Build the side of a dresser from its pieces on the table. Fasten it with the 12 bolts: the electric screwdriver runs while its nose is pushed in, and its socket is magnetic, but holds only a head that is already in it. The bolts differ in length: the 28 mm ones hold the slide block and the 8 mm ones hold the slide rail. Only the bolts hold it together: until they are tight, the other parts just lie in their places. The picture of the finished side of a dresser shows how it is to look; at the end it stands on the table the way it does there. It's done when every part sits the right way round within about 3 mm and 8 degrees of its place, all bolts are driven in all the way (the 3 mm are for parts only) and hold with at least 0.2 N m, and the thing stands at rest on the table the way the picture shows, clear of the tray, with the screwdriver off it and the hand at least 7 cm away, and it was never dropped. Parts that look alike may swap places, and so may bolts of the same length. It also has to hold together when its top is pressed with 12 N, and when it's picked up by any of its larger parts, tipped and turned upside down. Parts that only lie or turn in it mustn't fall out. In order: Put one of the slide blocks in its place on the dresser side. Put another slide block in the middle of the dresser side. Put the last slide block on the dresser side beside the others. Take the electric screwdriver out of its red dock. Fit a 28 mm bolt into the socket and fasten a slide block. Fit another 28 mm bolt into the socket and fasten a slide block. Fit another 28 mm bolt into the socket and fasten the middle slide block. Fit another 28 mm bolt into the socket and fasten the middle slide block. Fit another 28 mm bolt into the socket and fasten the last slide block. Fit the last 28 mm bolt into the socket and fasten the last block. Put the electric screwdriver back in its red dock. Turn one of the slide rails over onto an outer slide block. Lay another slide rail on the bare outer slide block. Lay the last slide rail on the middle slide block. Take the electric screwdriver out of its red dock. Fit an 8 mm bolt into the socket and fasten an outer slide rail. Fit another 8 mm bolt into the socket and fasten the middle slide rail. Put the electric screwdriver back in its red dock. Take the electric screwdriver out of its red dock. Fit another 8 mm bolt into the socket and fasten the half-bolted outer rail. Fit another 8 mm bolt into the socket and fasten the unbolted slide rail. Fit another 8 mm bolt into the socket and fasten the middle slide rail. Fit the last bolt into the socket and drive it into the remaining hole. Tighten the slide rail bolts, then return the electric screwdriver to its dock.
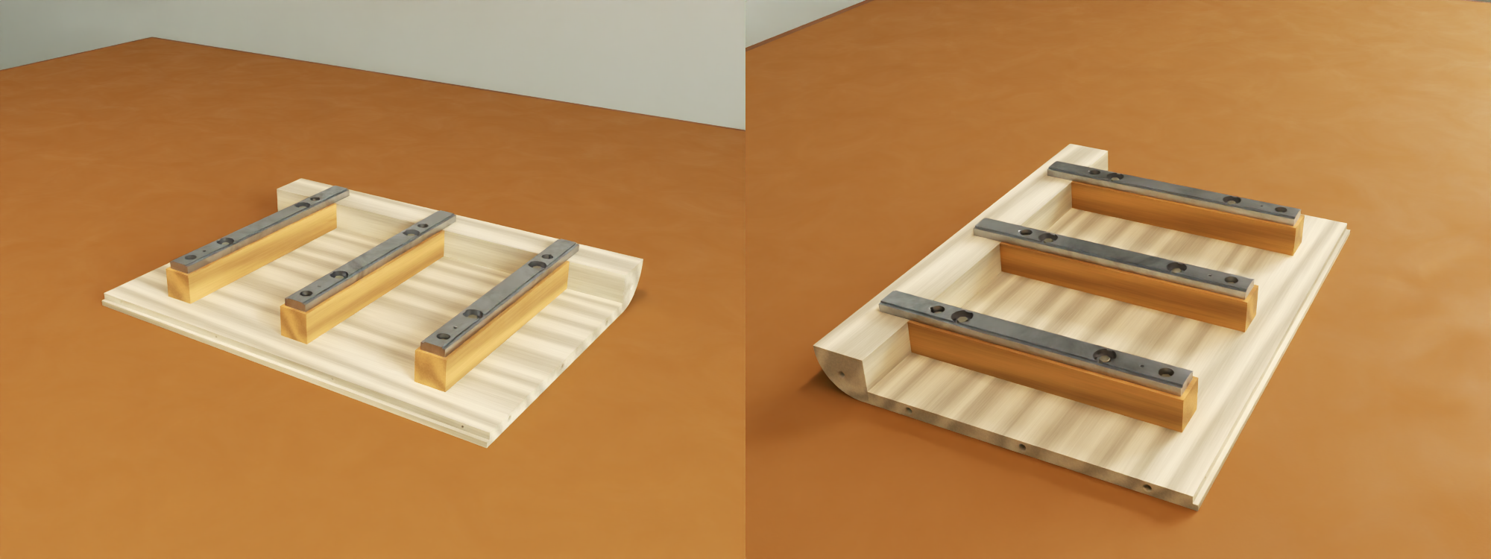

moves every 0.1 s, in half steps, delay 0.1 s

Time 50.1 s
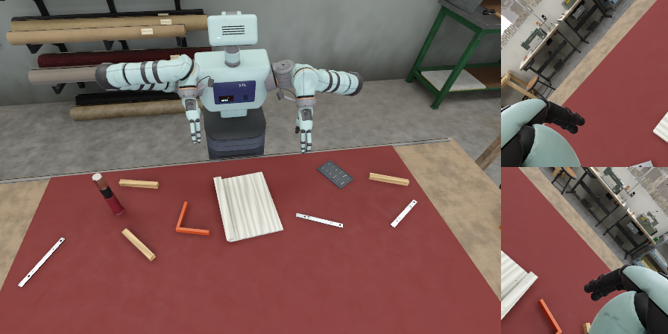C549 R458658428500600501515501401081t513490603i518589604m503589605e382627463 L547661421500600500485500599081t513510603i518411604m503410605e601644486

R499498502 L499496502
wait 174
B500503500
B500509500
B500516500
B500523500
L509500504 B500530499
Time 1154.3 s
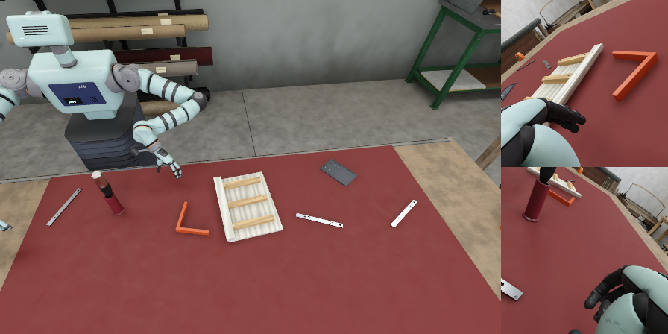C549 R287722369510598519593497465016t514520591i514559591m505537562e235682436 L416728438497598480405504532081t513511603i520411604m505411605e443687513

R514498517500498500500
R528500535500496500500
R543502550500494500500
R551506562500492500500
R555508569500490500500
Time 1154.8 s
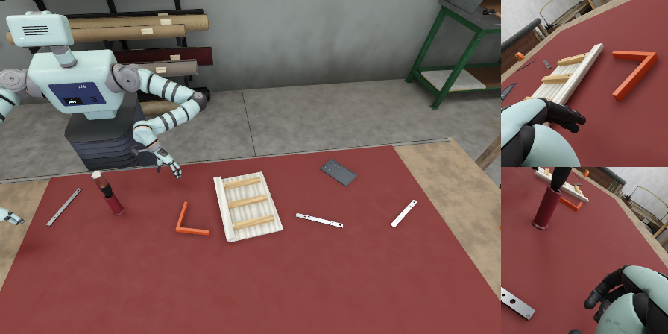C549 R295723378509598519595498468016t514520591i514559591m505537562e232685438 L416728438497598480405504532081t513511603i520411604m505411605e443687513

R549512562501492498500
R538518548501494498500
R524518530
R509514515501498498500
R501508507
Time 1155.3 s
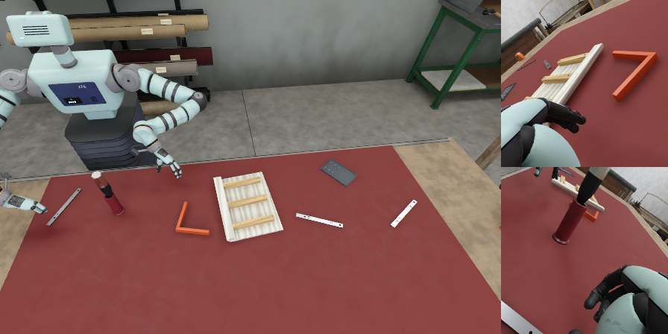C549 R305728390508598519596497473016t514520591i514559591m505537562e231691440 L416728438497598480405504532081t513511603i520411604m505411605e443687513

hold
R499498502
hold
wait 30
R499502502
R499512502
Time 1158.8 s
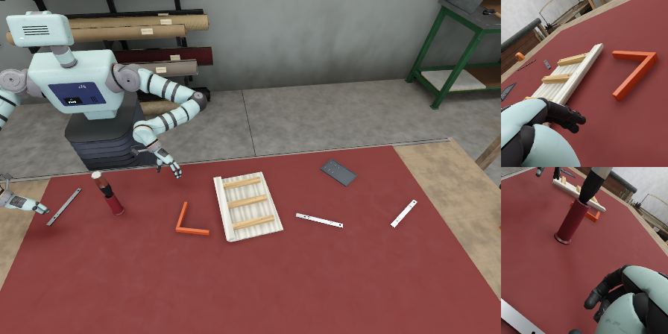C549 R306729390508598519596497473016t514520591i514559591m505537562e231692441 L416728438497598480405504532081t513511603i520411604m505411605e443687513

R499526502
R498540504
R498546504
R500546504
R500540504
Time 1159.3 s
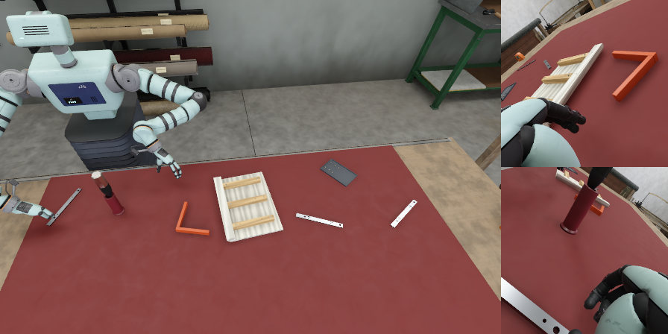C549 R306739390509598519596497474016t514520591i514559591m505537562e232696442 L416728438497598480405504532081t513511603i520411604m505411605e443687513

R499530502497500501500
R502522501
R500518500
R497514501
R498508504
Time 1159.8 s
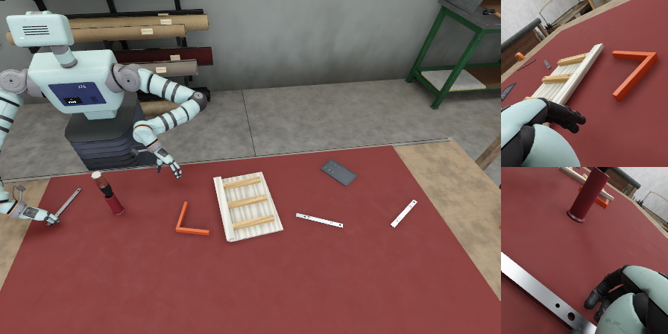C549 R306748390508598519596497474016t514520591i514559591m505537562e235700444 L416728438497598480405504532081t513511603i520411604m505411605e443687513

R498502504
hold
R499500502
hold
hold
hold
Rt500499501
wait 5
Rt500503500i500497500
Rt500502500i500498500
Rt500505499i501496499m500500498
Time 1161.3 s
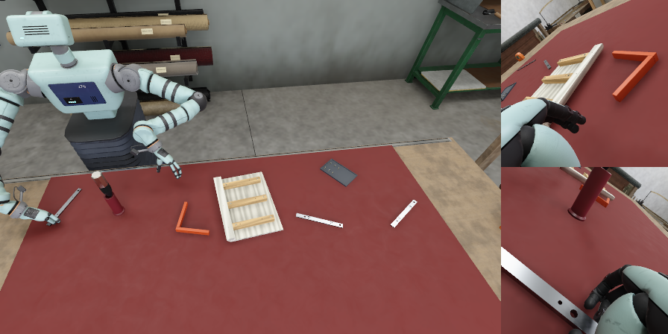C549 R306748390508598518596497474015t514520590i514559591m505537562e235701444 L416728438497598480405504532081t513511603i520411604m505411605e443687513

Rt500508498i501493497m500500497
Rt500508498
Rt501506499i501495499m500500497
Rt500503500i500499500
Rt501504499i501497499m500500497
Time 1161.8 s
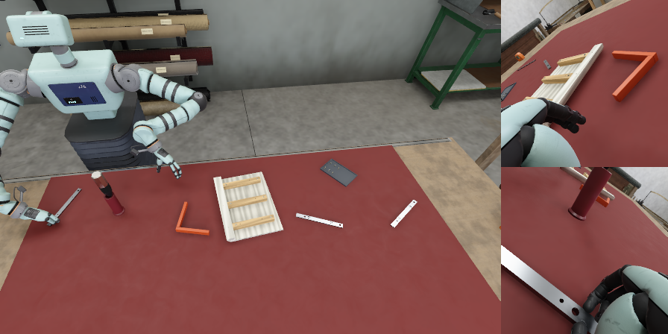C549 R306749390508598518596497474006t514526589i515552589m505537559e235701444 L416728438497598480405504532081t513511603i520411604m505411605e443687513

hold
Rt501506498i501495499m500500497
hold
Ri500494499m500500498
Rt501507498m500501498
Ri501494498
hold
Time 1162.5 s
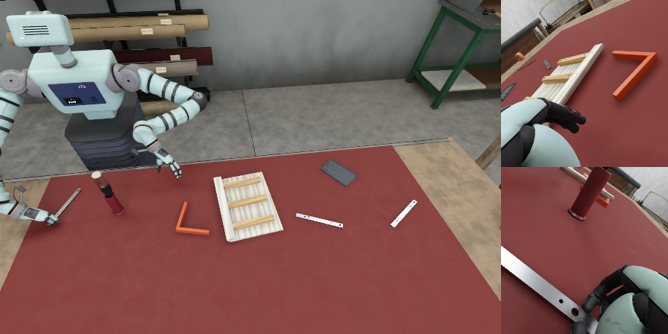C549 R306748390508598518596497474005t514527590i515552591m505537553e235701444 L416728438497598480405504532081t513511603i520411604m505411605e443687513

Rt501507497
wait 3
R500496504
R500492504497498501500
R501484503492498503500
R505476502488496503500t501507497i501493497
